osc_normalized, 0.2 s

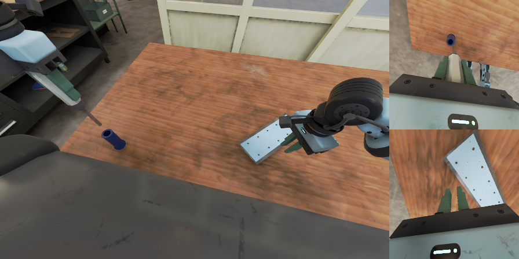R 432 -243 872, 0 0 -100, 93 37 -1, 15. L 351 363 1052, 0 0 -100, -1 -100 0, 30. Base. Camera 191 16 1267, 51 12 -85, 22 -97 0

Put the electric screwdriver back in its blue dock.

[0.000, 0.000, 0.000, 0.000, 0.000, 0.000, 0.73, 0.000, 0.000, 0.000, 0.000, 0.000, 0.000, 0.74, -0.011, 0.072, 0.000]
